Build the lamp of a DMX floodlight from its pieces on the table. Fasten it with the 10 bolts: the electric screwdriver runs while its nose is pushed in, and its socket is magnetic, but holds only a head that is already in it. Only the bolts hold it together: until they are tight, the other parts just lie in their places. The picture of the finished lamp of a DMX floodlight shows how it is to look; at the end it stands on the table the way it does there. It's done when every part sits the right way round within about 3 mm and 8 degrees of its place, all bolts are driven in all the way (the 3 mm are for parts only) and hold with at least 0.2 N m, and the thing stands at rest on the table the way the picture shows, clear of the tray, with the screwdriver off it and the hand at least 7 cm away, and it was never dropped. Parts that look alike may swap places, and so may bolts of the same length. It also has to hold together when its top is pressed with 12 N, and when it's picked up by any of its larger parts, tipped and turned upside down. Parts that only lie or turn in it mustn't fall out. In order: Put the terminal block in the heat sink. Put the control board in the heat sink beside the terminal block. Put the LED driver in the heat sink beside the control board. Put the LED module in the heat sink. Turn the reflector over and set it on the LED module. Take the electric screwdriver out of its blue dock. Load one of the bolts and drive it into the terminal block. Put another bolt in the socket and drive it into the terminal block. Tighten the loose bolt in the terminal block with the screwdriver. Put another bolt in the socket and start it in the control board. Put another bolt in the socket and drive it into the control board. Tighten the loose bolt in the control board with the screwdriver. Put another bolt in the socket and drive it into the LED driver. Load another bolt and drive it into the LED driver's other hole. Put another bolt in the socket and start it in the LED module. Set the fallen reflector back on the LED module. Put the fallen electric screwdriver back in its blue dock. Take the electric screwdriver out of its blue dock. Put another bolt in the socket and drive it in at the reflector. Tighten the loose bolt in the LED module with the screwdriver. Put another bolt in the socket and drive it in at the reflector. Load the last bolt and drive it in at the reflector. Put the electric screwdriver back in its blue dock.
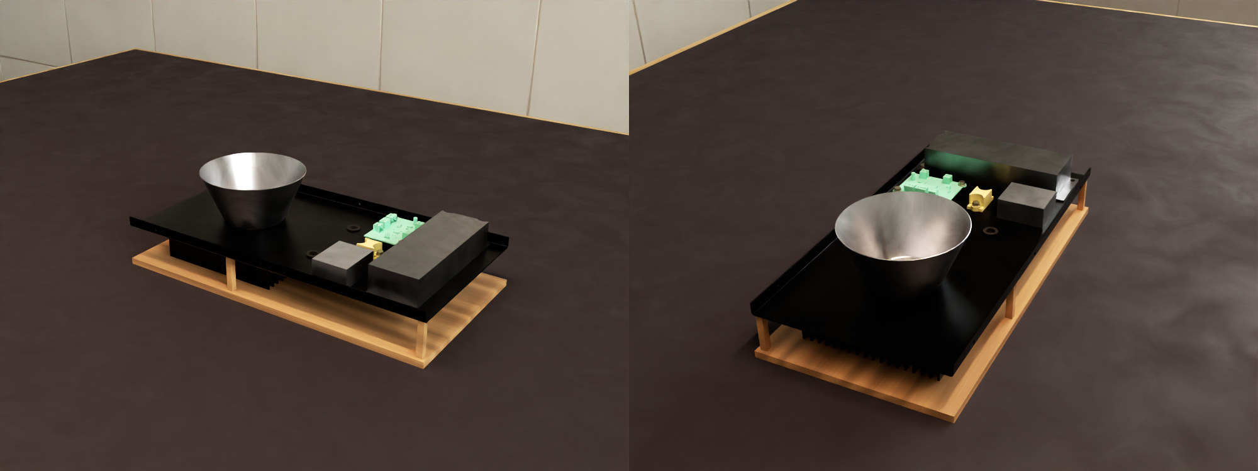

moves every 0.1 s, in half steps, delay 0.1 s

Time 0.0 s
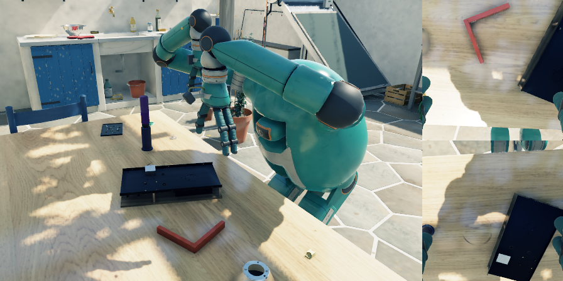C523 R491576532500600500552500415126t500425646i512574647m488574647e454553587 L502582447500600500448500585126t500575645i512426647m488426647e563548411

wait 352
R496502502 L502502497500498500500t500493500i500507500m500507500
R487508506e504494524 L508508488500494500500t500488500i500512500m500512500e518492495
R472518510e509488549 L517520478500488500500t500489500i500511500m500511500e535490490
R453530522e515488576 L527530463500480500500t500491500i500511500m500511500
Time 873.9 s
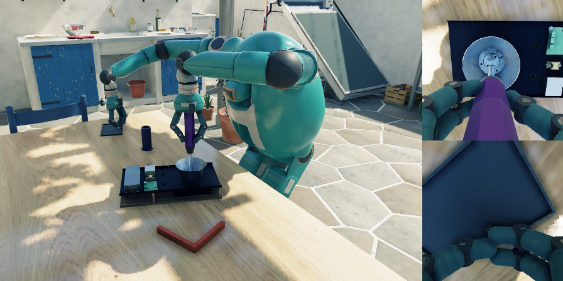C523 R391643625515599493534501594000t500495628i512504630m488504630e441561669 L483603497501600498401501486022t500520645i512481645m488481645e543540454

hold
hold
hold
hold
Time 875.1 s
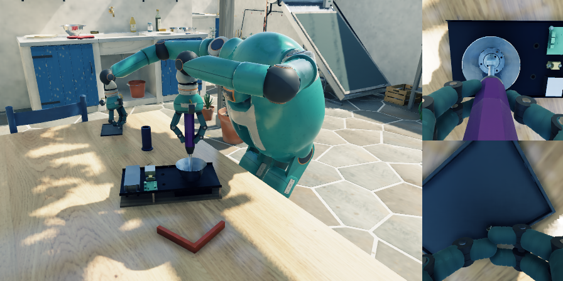C523 R391643625515599493534501594000t500495628i512504630m488504630e441561669 L483603497501600498401501486022t500520645i512481645m488481645e542548453

hold
hold
hold
L501510498
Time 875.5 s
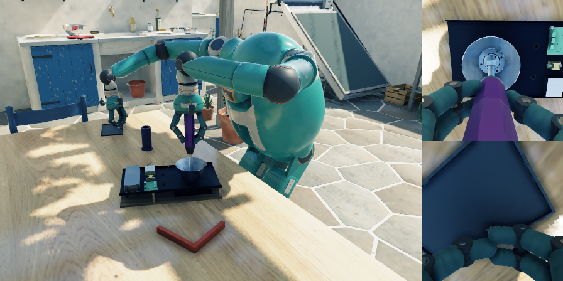C523 R391643625515599493534501594000t500495628i512504630m488504630e441561669 L483604497501600498401501486022t500520645i512481645m488481645e542548453

hold
hold
hold
hold
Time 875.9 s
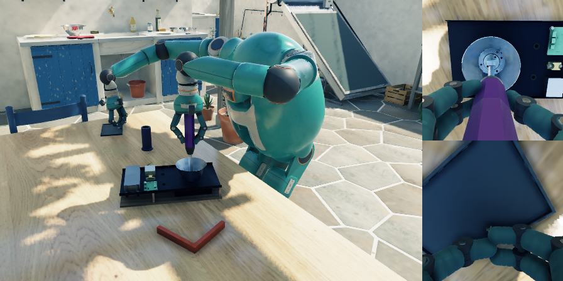C523 R391643625515599493534501594000t500495628i512504630m488504630e441561669 L483604497501600498401501486022t500520645i512481645m488481645e542549453

L500510500i500514495m500513496
hold
hold
hold
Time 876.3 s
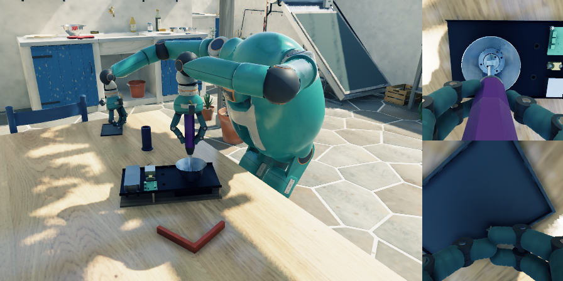C523 R391643625515599493534501594000t500495628i512504630m488504630e441561669 L483604497501600498401501486022t500520645i512480645m488481645e542549453

hold
L501510498m500514495
hold
hold
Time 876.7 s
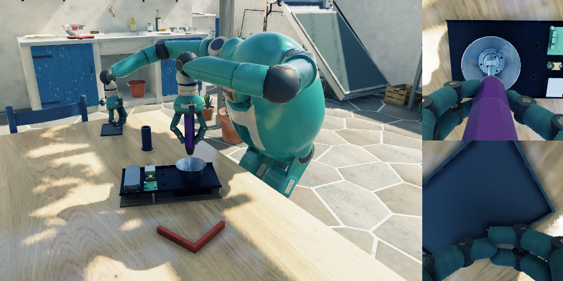C523 R391643625515599493534501594000t500495628i512504630m488504630e441561669 L483604497501600498401501486022t500520645i512480645m488481645e542549453

Lt500482493
Li500514496
Le497552501
hold
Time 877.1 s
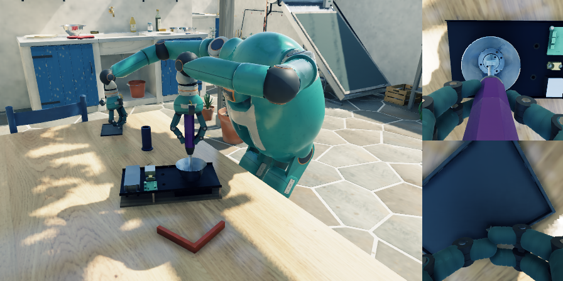C523 R391643625515599493534501594000t500495628i512504630m488504630e441561669 L483604497501600498401501486022t500520645i512480645m488481645e542549453

Li500514495
hold
hold
hold
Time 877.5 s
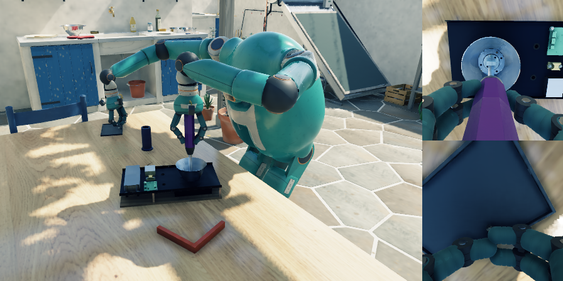C523 R391643625515599493534501594000t500495628i512504630m488504630e441561669 L483604497501600498401501486022t500520645i512480645m488481645e541555453

hold
hold
hold
hold
